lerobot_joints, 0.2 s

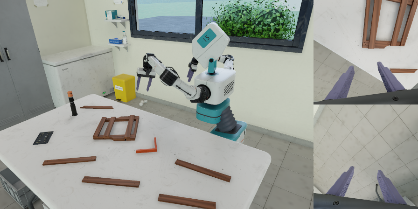R joints 114 71 -93 117 91 -90 6, 457 -330 145, 34 -1 -94, -60 77 -22, 66. L joints -13 128 35 104 120 -79 -7, 458 330 262, 35 -1 -94, 61 77 22, 66. Torso joints 203. Base. Camera -599 1456 875, 57 -69 -44, -78 -62 -4
{"right_j1.pos": 113.5, "right_j2.pos": 71.3, "right_j3.pos": -93.3, "right_j4.pos": 117.0, "right_j5.pos": 90.9, "right_j6.pos": -89.7, "right_j7.pos": 5.8, "right_grip.pos": 52, "left_j1.pos": -12.9, "left_j2.pos": 128.2, "left_j3.pos": 35.1, "left_j4.pos": 103.9, "left_j5.pos": 119.8, "left_j6.pos": -78.8, "left_j7.pos": -7.2, "left_grip.pos": 52, "t1.pos": 202.8, "forward.pos": 0.0, "left.pos": 0.0, "turn_left.pos": 0.0}

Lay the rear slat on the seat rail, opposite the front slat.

{"right_j1.pos": 113.5, "right_j2.pos": 71.1, "right_j3.pos": -93.3, "right_j4.pos": 116.9, "right_j5.pos": 91.0, "right_j6.pos": -89.8, "right_j7.pos": 5.9, "right_grip.pos": 52, "left_j1.pos": -12.9, "left_j2.pos": 128.1, "left_j3.pos": 35.0, "left_j4.pos": 103.8, "left_j5.pos": 119.7, "left_j6.pos": -78.8, "left_j7.pos": -7.3, "left_grip.pos": 52, "t1.pos": 202.8, "forward.pos": -1.5, "left.pos": 0.0, "turn_left.pos": 0.2}
